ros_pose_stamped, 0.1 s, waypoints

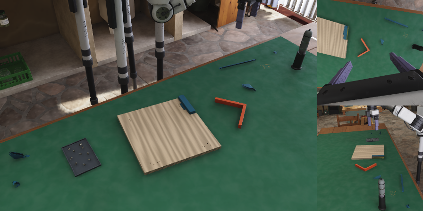R 664 -43 371, 0 0 -100, 0 100 0, 110. Base. Camera 1056 -1066 896, -46 59 -67, 79 61 0
pose: {position: {x: 0.6639, y: -0.0426, z: 0.3708}, orientation: {x: 0.000, y: -1.000, z: -0.001, w: 0.000}}
gripper: {position: 0.1100}
base: {forward: 0.0000, left: 0.0000, turn_left: 0.000}

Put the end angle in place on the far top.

pose: {position: {x: 0.6641, y: -0.0430, z: 0.3706}, orientation: {x: 0.000, y: -1.000, z: -0.002, w: 0.000}}
base: {forward: -0.0042, left: -0.0112, turn_left: 0.046}
